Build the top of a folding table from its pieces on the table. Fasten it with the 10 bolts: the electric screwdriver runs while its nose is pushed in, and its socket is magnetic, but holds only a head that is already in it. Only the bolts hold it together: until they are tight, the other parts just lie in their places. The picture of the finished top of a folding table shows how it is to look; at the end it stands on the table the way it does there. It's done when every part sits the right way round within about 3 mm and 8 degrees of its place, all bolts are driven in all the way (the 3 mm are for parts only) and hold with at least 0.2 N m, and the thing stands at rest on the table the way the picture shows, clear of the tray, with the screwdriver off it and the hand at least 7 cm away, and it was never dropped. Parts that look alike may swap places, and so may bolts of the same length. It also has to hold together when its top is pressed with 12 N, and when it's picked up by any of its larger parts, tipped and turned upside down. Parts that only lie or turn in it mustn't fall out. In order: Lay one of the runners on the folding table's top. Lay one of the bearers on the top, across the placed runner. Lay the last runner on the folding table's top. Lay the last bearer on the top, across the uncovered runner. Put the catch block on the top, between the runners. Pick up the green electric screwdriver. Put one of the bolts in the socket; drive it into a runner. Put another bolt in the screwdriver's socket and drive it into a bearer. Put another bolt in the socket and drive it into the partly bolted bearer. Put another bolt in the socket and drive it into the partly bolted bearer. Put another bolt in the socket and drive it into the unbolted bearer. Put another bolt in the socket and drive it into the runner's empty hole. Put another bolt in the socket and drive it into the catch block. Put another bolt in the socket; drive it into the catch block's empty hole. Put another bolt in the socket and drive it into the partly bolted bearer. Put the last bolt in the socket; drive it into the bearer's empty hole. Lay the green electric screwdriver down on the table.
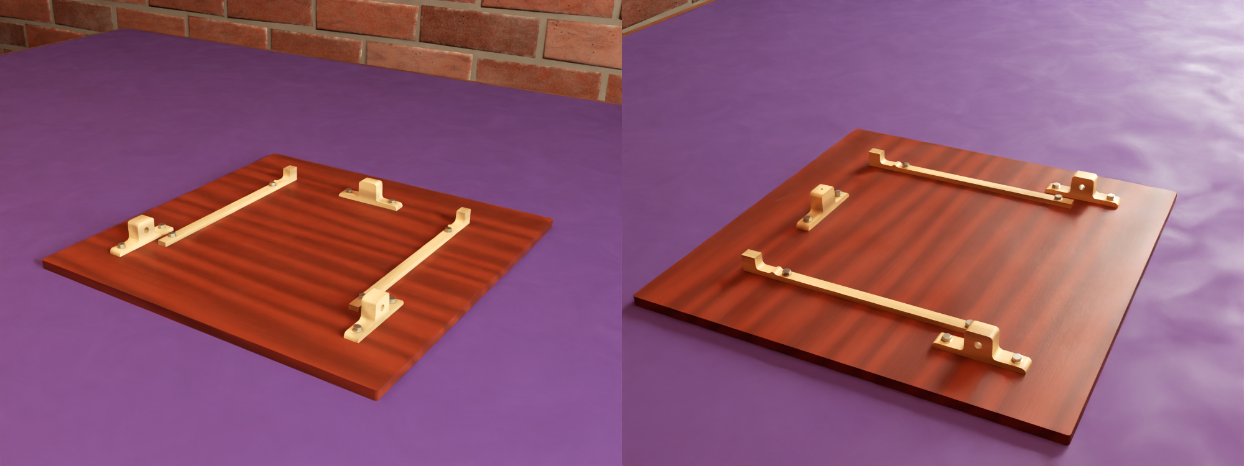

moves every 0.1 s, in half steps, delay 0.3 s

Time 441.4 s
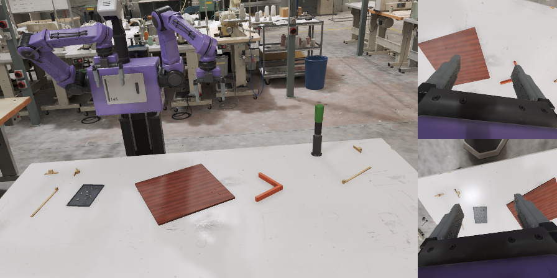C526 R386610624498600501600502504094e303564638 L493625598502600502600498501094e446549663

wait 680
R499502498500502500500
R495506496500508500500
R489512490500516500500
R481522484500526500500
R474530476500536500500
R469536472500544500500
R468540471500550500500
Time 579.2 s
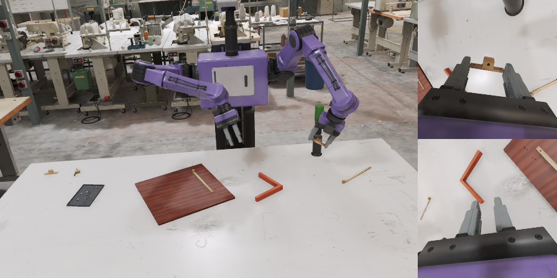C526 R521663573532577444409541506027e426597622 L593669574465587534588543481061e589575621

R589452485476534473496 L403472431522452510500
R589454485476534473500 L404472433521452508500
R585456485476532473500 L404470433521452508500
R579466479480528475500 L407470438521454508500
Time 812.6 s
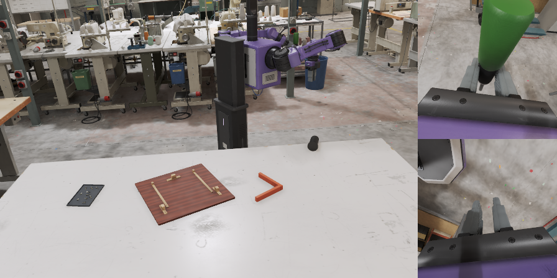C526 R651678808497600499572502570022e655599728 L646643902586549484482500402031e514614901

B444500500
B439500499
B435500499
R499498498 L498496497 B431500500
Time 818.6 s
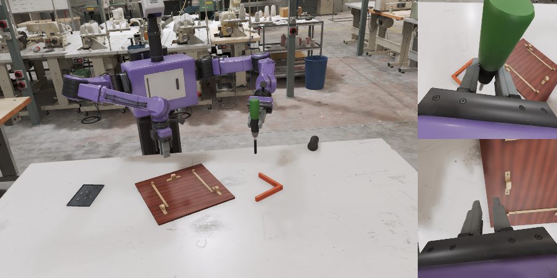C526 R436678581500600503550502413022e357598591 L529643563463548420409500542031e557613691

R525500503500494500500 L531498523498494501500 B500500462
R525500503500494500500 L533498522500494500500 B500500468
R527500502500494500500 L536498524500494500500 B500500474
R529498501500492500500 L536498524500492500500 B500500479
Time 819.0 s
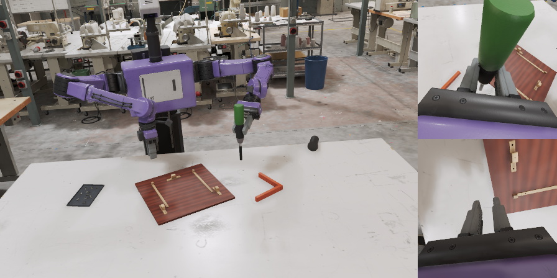C526 R424678580500600502541502409022e347598599 L514642553456548425414500551031e557613677

R530498503500492500500 L537498526 B500500486
R532498502500492500500 L537498526498492501500 B500500492
R532498502500492500500 L540496527498492501500
R529500501500492500500 L536496524500492500500
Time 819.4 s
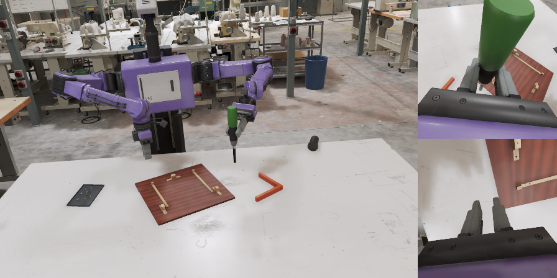C526 R421678580500600503539502408022e344598603 L511643551454549426415500553031e557613674

R524500501 L529496520
R517500501 L520498513500496500500
L510498508
hold
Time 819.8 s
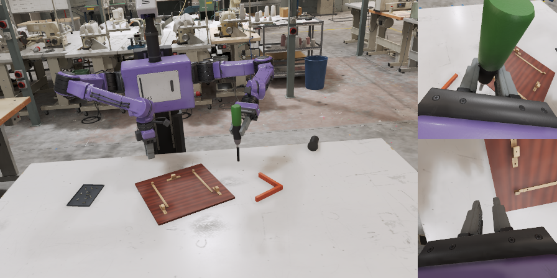C526 R425678580500600503542502409022e348598602 L516642554456548424413500550031e558614678

hold
hold
hold
hold
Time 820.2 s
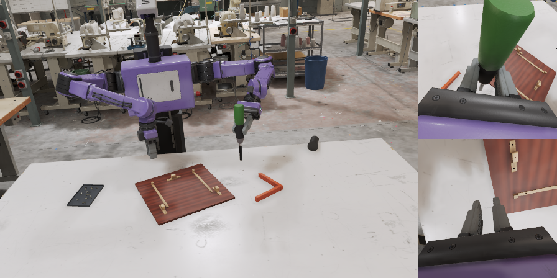C526 R426678580500600503542502409022e350598601 L517643555457548424413500549031e558614679

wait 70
R494500499500502500503
R480502491499508503500
R461504482500514504494
R436508469501524509500
R416512460501534513500
R397518451501540516500
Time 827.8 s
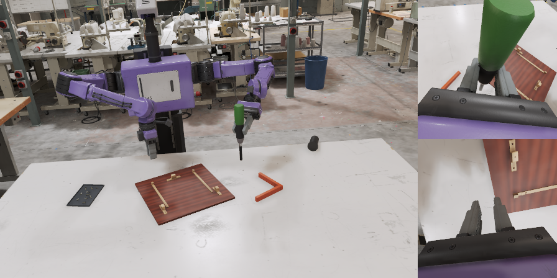C526 R425678579500600503540503409025e348598602 L517643555457548424413500549031e558614680

R387522448502544518496
R381522445500546519500
R379522441500548519500
R379522438500548519500
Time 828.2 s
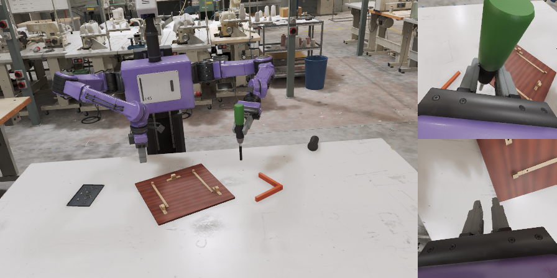C526 R410681572493600504521506402015e342599604 L517643555457548424413500549031e558614680

R379524438500548519496
R379524438500548519500
R380524440500546519500
R380522440500548519500
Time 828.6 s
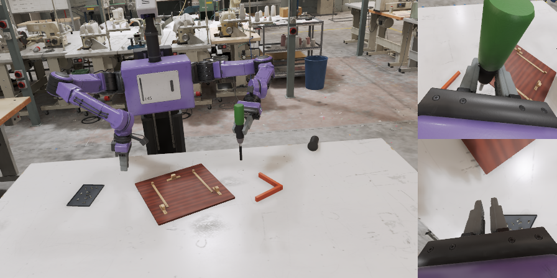C526 R393684564485599507498507400011e337600606 L517643555457548424413500549031e558614680

R383522441500546519500
R386522446502544518500
R398528453501538516503
R420538462500530512500
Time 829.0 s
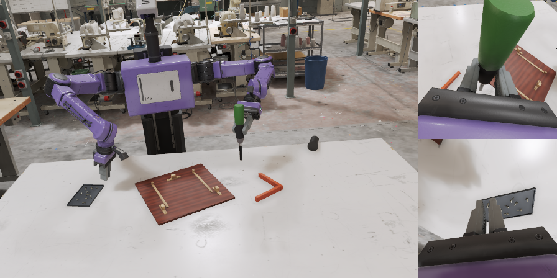C526 R374687555478597512472506404011e335602606 L517643555457548424413500549031e558614680

R444546474499520510494
R467548485499512506500
R482540494
hold
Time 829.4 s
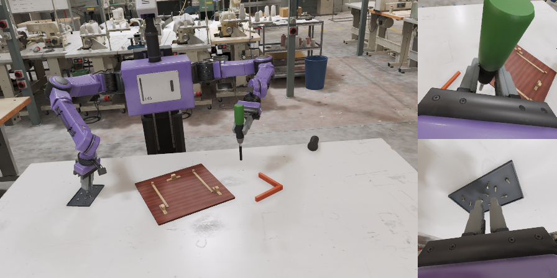C526 R359692548474595518453504412013e336606604 L517643555457548424413500549031e558614680

hold
hold
hold
R500500500
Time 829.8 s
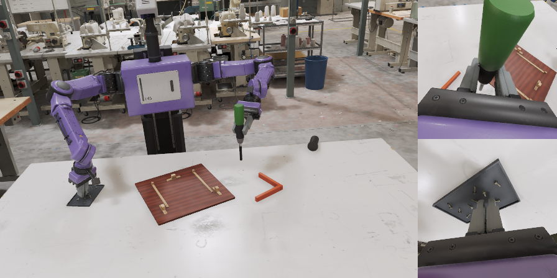C526 R356698547473594519449502414007e337609603 L517643555457548424413500549031e558614680

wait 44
R501500502501500502500
R501500502504502507500
R501500502506504510500
R501500502507504512500
R502502503506504510500
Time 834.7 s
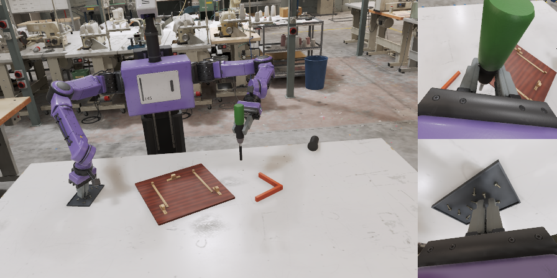C526 R356698547472594519449502414007e338609603 L517643555457548424413500549031e558614680

R502504503504502507500
R499506503
R498508501501500502500
R498510501
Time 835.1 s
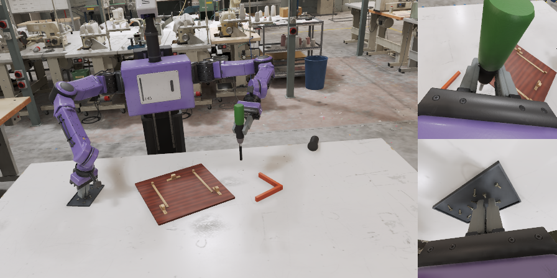C526 R357698547467592523447502415007e342610601 L517643555457548424413500549031e558614680

R500510500
R501508502
hold
hold
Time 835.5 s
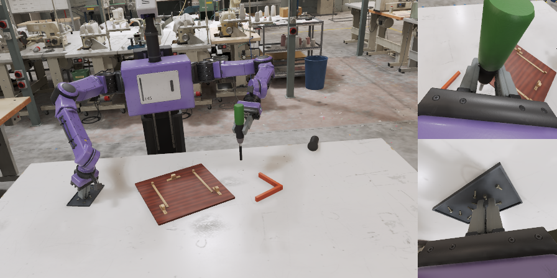C526 R357699548467591523447502415007e343611601 L517643555457548424413500549031e558614680

R500502500500500500493
hold
hold
R498496501
